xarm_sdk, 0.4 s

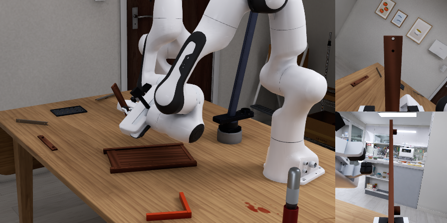R 457 -15 187, 94 30 18, 28 -95 12, 5. L 494 49 245, 28 -95 13, -81 -17 56, 34. Camera 1359 1529 774, -54 -78 -31, -83 56 2
right.set_servo_cartesian([457.0, -15.4, 187.4, 34.1, -77.3, 163.0])
right.set_gripper_position(57)
left.set_servo_cartesian([493.5, 49.4, 244.5, 77.1, -54.7, 27.3])
left.set_gripper_position(365)

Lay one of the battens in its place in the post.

right.set_gripper_position(0)
left.set_servo_cartesian([498.4, 21.0, 248.7, 77.1, -55.4, 27.7])
